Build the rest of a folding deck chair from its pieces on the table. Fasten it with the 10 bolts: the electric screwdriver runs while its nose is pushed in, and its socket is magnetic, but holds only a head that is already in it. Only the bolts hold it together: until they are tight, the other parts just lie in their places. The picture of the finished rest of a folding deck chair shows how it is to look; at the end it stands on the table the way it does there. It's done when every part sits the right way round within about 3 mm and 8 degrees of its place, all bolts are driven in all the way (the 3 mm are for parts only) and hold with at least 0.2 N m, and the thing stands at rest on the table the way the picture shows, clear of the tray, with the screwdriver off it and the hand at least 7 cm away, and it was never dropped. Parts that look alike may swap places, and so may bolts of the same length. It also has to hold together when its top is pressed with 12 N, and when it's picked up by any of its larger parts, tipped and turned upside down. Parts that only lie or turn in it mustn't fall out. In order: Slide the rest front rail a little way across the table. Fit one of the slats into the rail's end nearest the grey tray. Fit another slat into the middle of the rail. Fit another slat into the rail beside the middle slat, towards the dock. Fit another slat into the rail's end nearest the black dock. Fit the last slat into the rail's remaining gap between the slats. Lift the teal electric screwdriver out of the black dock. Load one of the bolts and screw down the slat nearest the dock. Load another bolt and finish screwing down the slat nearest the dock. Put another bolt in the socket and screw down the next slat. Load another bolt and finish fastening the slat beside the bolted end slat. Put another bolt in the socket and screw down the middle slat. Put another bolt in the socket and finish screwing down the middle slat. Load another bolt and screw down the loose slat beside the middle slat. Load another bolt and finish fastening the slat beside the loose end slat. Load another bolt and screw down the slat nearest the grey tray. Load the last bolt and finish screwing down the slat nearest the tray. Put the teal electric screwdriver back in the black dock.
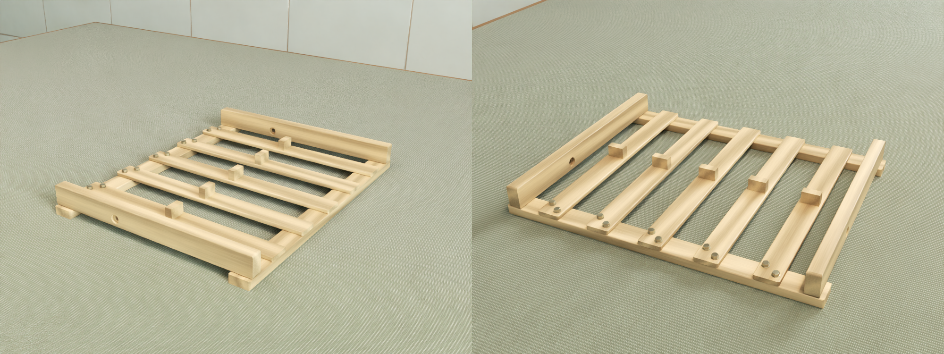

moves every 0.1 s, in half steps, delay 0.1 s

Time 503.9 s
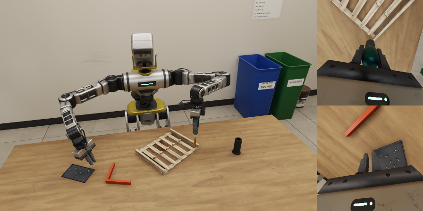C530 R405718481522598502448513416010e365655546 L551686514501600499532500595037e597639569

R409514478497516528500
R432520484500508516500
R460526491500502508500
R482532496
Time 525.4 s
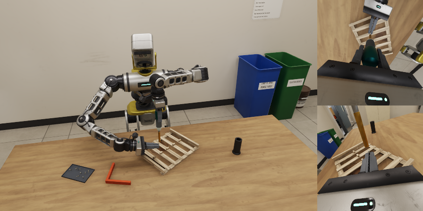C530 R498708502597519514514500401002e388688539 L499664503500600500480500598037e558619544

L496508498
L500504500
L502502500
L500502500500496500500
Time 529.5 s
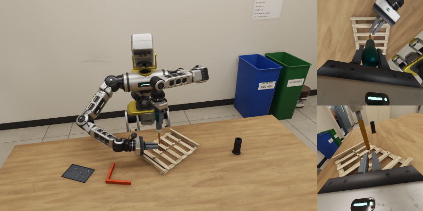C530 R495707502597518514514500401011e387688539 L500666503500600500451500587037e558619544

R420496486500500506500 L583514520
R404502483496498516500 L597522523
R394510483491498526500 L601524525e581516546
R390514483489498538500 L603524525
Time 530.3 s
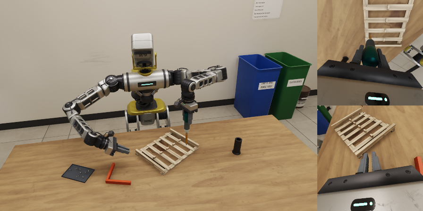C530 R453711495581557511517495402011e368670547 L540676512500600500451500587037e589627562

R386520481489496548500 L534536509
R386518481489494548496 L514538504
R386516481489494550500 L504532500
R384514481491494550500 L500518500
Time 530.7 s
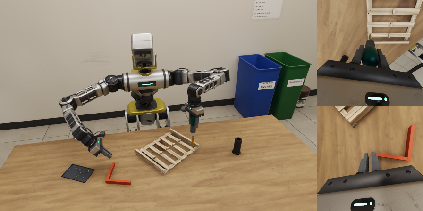C530 R428715491555583508523494403010e364662550 L547684514500600500451500587037e595632568

R384514481491494548500e494476504
R384514481491494548500
R384512481491494548500
R386512483493494542500
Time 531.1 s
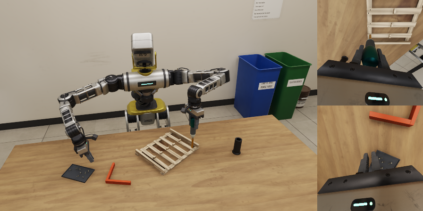C530 R402718487522597503528496404010e362657551 L547685514500600500451500587037e595633568

R392512483495496534500
R416516486497498520500
R446522491498498510500
R474530495
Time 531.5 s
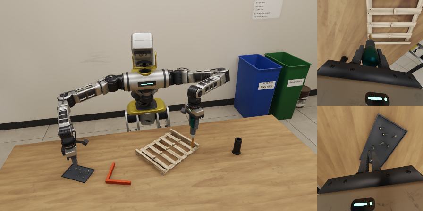C530 R382721483502600500531500405010e361657552 L547685514500600500451500587037e595633568

R492532500
R500520500
hold
hold
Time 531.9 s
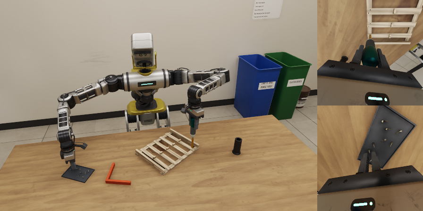C530 R379726483500600500532500405010e362658552 L547685514500600500451500587037e595633568

hold
hold
hold
hold
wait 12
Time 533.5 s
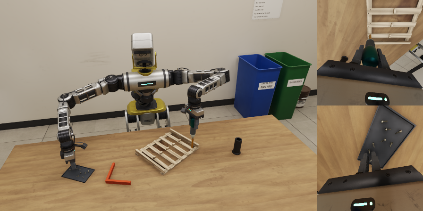C530 R380726483500600500532500405010e362658552 L547685514500600500451500587037e595633568

hold
hold
hold
hold
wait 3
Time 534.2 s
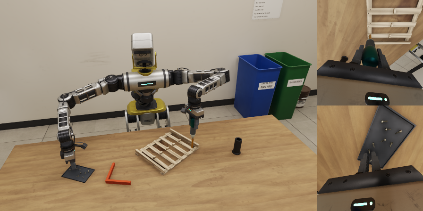C530 R380726483500600500532500405010e362658552 L547685514500600500451500587037e595633568

hold
hold
hold
hold
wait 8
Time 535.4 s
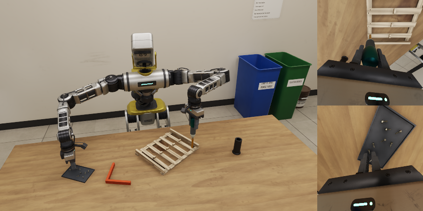C530 R380726483500600500532500405010e362658552 L547685514500600500451500587037e595633568

hold
L498500502
L498502502
L500502500
L500502500
L500504500
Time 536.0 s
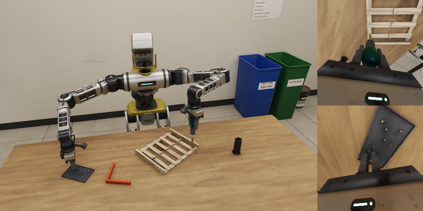C530 R380726483500600500532500405010e362658552 L547686514500600500451500587037e595633568

hold
hold
hold
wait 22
R500506500 L500502500
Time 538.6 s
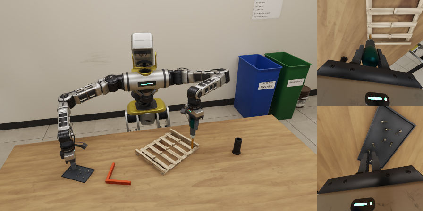C530 R380726483500600500532500405010e362658552 L547687514501600500451500587037e595633567

R500516500 L500508500
R500518502 L500512500
R500510502500500500497 L500512500
R500504500 L500512500
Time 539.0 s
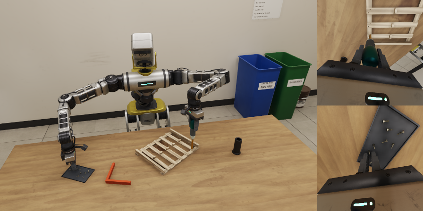C530 R380729484500600500532500405008e362659552 L547688514501600500451500587037e595634567

L500512500
hold
R500500500500500500495
hold
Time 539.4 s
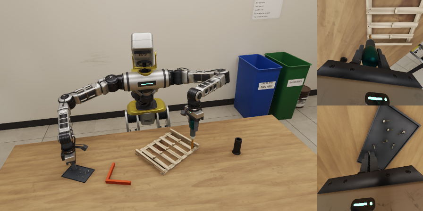C530 R380729484500600500532500405002e362659552 L547689514501600500451500587037e595634567

hold
hold
L500510500
hold
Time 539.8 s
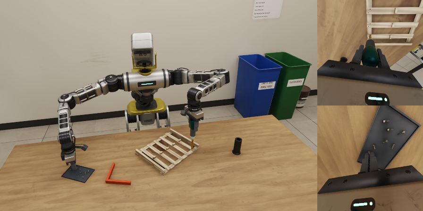C530 R380729484500600500532499405002e362659552 L547689514501600500451500587037e595634567

hold
hold
hold
R502490498
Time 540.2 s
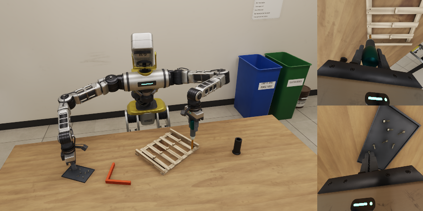C530 R380729484500600500532499405002e362659552 L547689514501600500451500587037e595634567

R502474500
R510454502 L500510500
R524436505500502498500
R554444507502502488500
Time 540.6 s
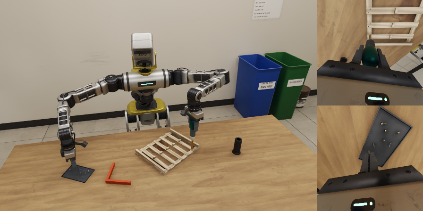C530 R381722484501600499532499405002e361657553 L547689514501600500451500587037e595634567

R588470512505502478500
R610490517507504470500
R616496517507504462500e506504490
R616498519509504456500 Le500498502
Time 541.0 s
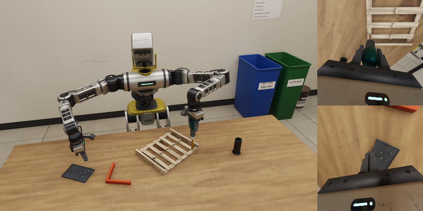C530 R401715487518598502529497404002e362657552 L547689514501600500451500587037e595634567

R616496519509506454500
R616496519509506454500
R616494517509506456500 L500510500
R614492517509504456500
